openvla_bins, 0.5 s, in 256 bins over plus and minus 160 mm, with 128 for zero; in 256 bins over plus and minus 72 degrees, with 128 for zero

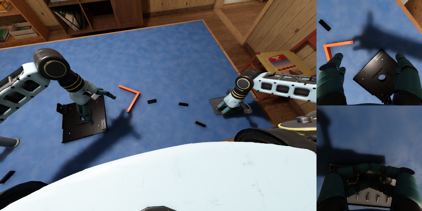R 365 33 653, 6 61 79, -95 27 -13, 0, tips 19 -6 109, 19 6 109, -19 5 107, -19 -5 107. L -243 7 508, 18 53 83, -52 76 -38, 112, tips 19 66 131, 19 -66 131, -19 -66 131, -19 66 131. Base. Camera 1360, 0 -44 -90

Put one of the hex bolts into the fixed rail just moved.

117 113 102 127 136 144 0 128 129 127 128 126 127 128 126 127 128 130 127 128 128 128 128 128 128 255 128 128 128 128 128 128 128 128 128 128 128 128 128 128 128
